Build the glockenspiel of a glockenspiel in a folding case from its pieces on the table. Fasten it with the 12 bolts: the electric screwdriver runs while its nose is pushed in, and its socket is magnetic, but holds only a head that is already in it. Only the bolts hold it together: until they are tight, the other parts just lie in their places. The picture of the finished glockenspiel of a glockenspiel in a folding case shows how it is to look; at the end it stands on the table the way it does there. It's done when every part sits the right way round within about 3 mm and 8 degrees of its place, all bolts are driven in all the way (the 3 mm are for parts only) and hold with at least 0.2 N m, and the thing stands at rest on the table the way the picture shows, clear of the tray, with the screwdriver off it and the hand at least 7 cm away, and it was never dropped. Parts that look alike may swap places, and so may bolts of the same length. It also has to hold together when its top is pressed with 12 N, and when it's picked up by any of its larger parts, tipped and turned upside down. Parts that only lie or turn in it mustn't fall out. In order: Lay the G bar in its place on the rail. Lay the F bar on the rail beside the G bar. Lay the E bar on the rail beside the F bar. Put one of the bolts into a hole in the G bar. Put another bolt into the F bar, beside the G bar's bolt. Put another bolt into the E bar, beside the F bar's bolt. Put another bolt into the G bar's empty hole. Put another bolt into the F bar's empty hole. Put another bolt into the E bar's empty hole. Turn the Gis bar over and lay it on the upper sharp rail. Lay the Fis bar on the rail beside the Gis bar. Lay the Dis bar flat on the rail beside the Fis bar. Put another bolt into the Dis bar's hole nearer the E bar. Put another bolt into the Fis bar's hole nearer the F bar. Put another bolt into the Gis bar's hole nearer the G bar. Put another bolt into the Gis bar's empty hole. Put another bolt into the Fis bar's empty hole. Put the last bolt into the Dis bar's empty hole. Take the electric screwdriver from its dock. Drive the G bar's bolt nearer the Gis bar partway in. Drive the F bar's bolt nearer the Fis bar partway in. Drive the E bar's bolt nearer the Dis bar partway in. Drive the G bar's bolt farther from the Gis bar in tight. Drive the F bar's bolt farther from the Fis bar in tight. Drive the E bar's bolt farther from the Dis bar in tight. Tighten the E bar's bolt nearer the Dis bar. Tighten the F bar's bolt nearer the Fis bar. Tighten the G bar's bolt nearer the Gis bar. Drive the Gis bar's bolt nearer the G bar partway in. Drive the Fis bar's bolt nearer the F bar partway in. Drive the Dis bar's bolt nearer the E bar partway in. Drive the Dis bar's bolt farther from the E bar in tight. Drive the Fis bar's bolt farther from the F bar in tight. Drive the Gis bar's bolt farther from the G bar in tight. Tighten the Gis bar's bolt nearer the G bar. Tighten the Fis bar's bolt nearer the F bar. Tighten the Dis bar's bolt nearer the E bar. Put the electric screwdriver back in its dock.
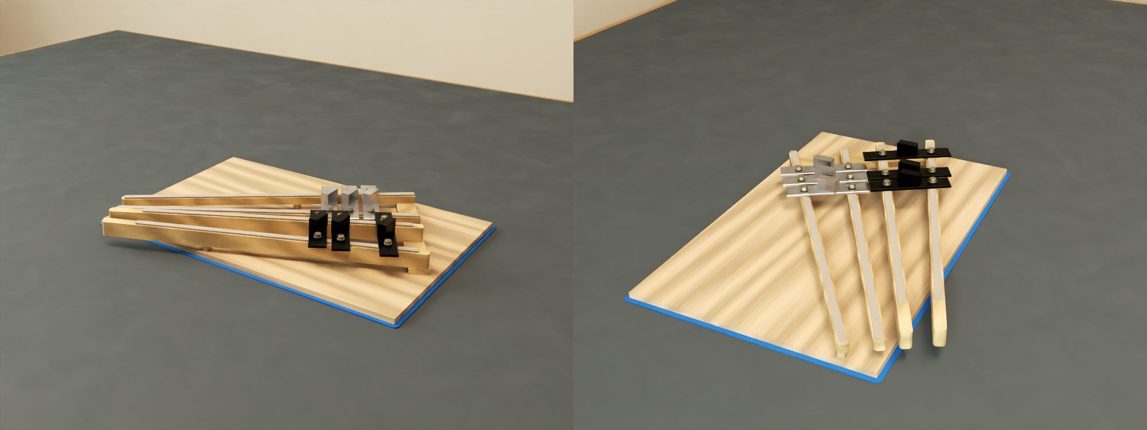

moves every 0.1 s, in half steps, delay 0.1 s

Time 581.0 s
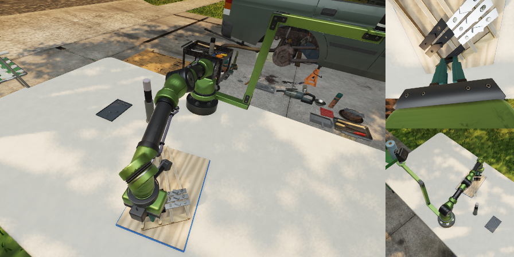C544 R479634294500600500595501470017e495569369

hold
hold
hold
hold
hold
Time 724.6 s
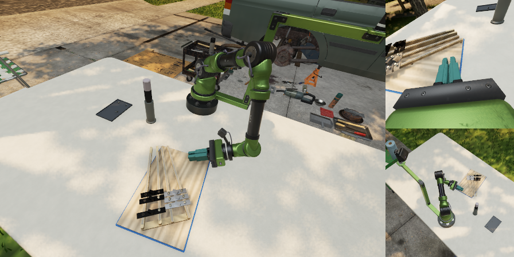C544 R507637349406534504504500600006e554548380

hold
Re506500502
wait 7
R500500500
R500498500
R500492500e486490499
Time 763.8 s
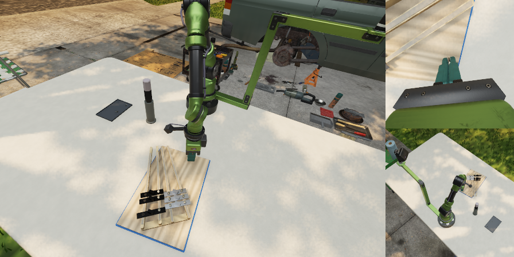C544 R509640349501600500499500600006e505524400

R500500500500500500509
hold
hold
hold
hold
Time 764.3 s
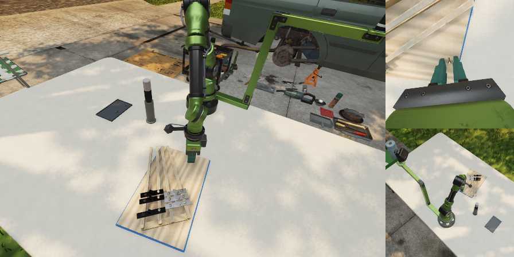C544 R509640349501600500499500600020e505524400

hold
hold
hold
hold
hold
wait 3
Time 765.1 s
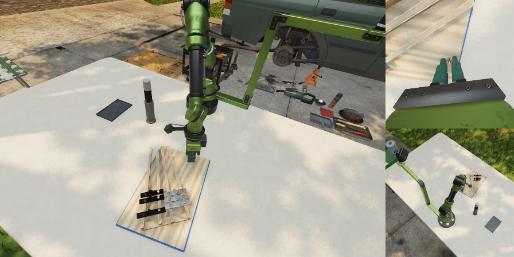C544 R509640349501600500499500600015e505524400

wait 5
R500498500
R500496500500500503500
R500492500499500507500
R498490499500500513506
R497490500501500521500
R496492502503500532500
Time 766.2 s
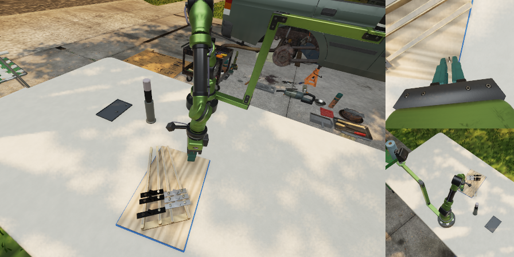C544 R509639349493600500499500600015e507523400

R498494503504502544500
R496494502502502552500
R496494502500502556500
R497492500500502556500
R497492500501502557500e564534461
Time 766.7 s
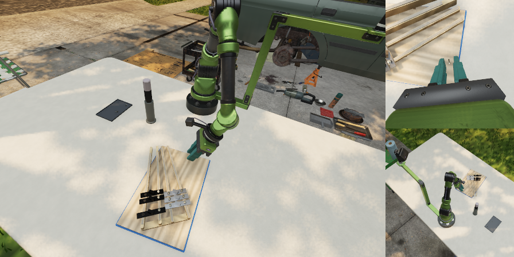C544 R508637350451587502501499600021e524524395

R499494502501502557500
R499496502501502554500
R500496500501502554500
R500496500500502548500
R500498500500500538500
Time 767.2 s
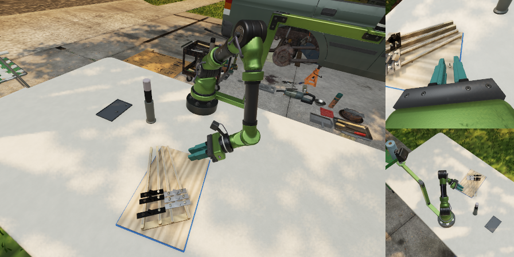C544 R507635350414551504504499600021e543536385

R499498502501500528500e526538480
R500498503501500518500
hold
hold
R500502500500500500500
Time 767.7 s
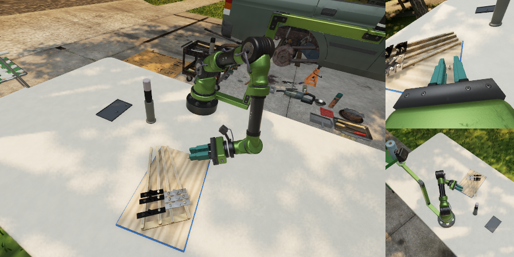C544 R508634350406535504504500600021e551545381

hold
R500500500
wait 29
R500502497
R498506496
R495508496
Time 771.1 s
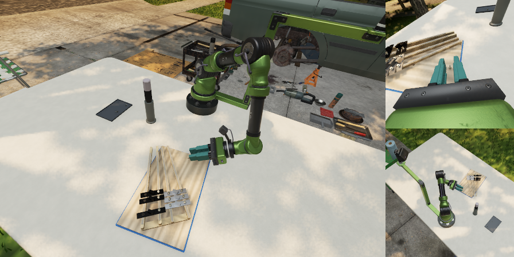C544 R507635350406535504504500600021e551545380

R497510498
R500510497
R500508497
R500504500
hold
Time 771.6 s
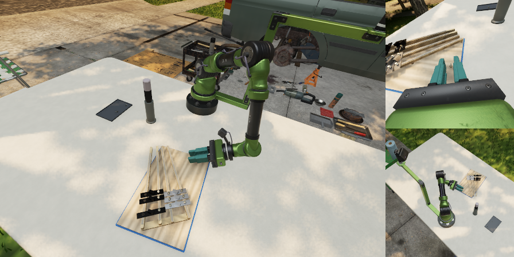C544 R507637349406534504504500600021e551547379

hold
hold
hold
hold
hold
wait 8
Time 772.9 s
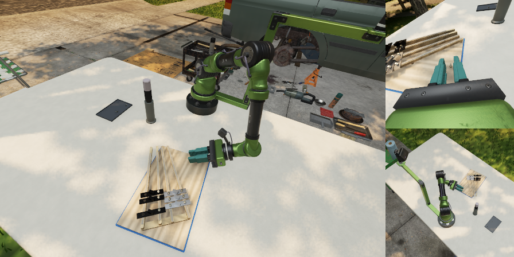C544 R507637349406534504504500600021e551547379

R500502500500500500479
hold
hold
hold
hold
R500502500
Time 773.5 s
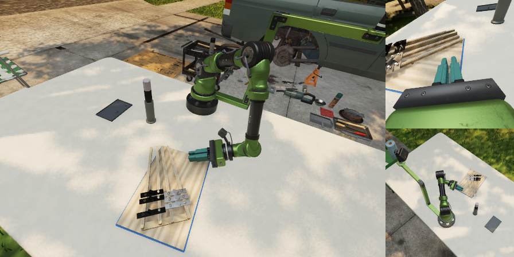C544 R507637349406534504504500600006e551548379

hold
hold
hold
hold
hold
Re515500507
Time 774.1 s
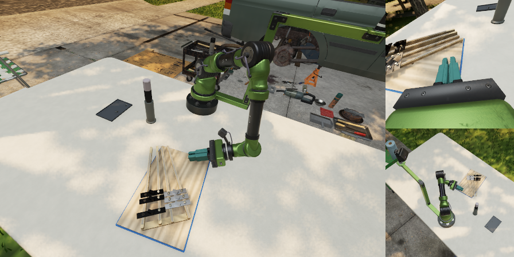C544 R507637349406534504504500600006e551548379

hold
hold
hold
hold
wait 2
R500500500
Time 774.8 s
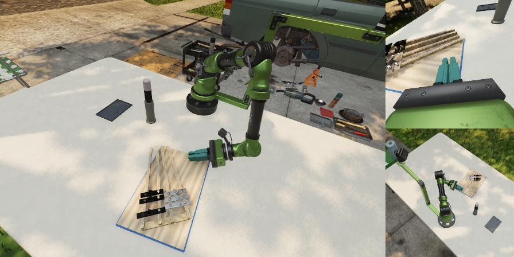C544 R507637349406534504504500600006e553548380

R500498500
R499492502e486492499
R499486502
R500480500
R500474497500500497500e484478510
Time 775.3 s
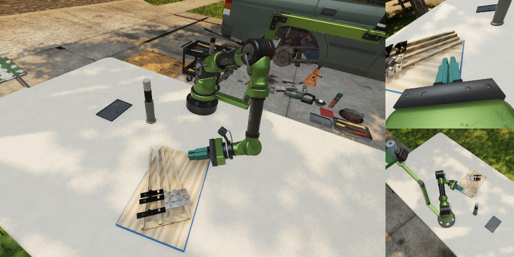C544 R507635349406534504504500600006e551546380

R492470491499500492500
R482468481498500483500
R473468469497502472500e453448527
R461468456494502459500
R452470447493504451500
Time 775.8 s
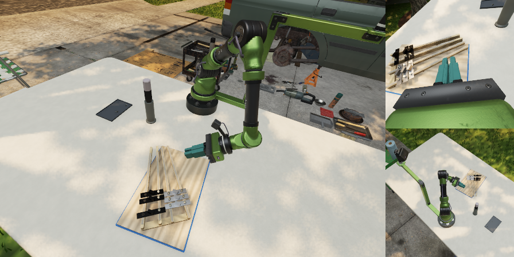C544 R502627344413550504505501600006e543536385

R450476443494504447500
R450484441493504444500
R450490438492504443500
R448496436492504443500
R448502436493504441500
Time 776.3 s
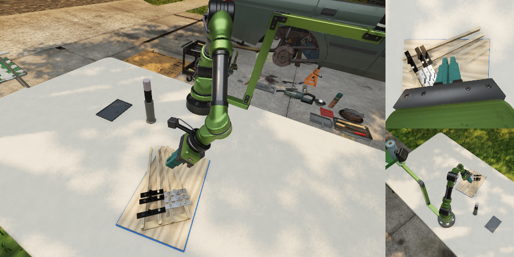C544 R488622328450586502511503599006e521528390

R451508439494504442500
R454510441495504445500
R459512448495504451500
R468516457496504459500
R478520470498502470500
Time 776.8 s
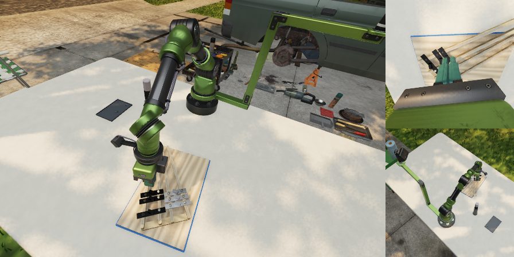C544 R476624312498600499516501599006e497539385

R488520483498500483500
R496516492499500492500
R497512498
R500508500
hold
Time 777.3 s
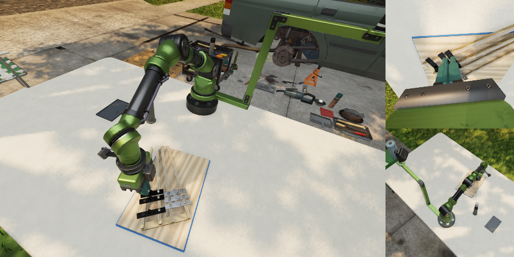C544 R473628309510600498517500599006e490549381

hold
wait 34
R498500499
R494502501
R490504503
R488508503
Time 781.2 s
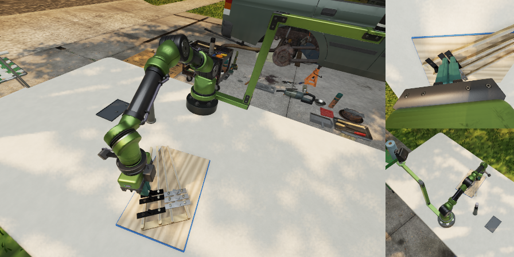C544 R473628309509600498517500599006e490549381

R488510503
R490510503
R494510501
R498510499
R500510500
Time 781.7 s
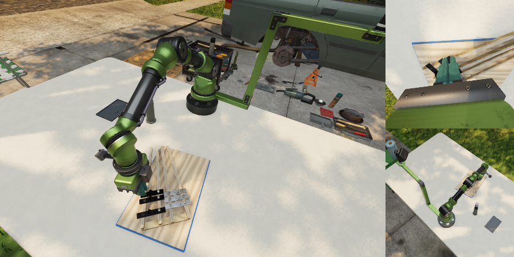C544 R470631309509600498517500599006e488550381

hold
R500506500
R500504500
R500504500
hold
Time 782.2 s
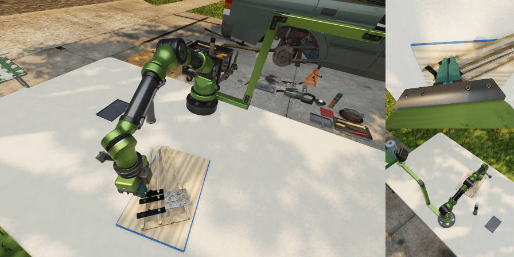C544 R470633309509600498517500599006e488551381

hold
hold
hold
hold
hold
hold
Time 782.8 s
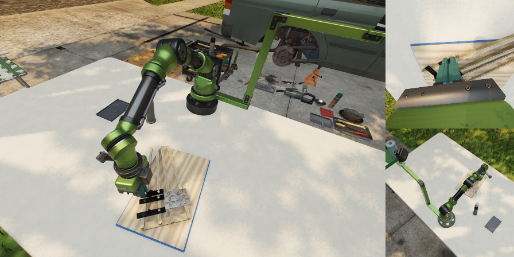C544 R470633309509600498517500599006e488551381

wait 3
R500502500
R500504503
R500504503
R500504500
hold
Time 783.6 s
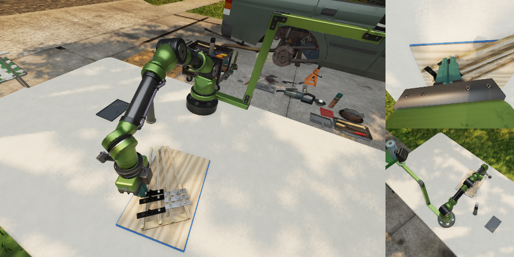C544 R470634310509600498517500599006e488551381

R500502500
R500502500
hold
hold
hold
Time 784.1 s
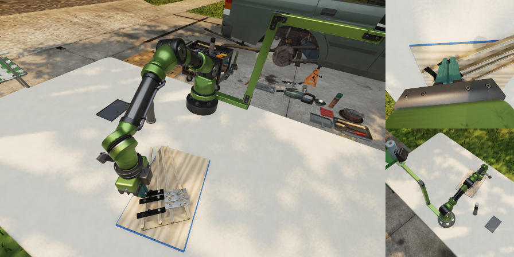C544 R470634310509600498517500599006e488552381

hold
hold
hold
hold
R500502500500500500514
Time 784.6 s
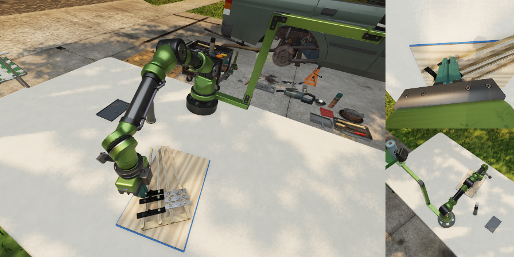C544 R470634310509600498517500599006e488552381

R500502500500500500504
hold
hold
hold
R500498500
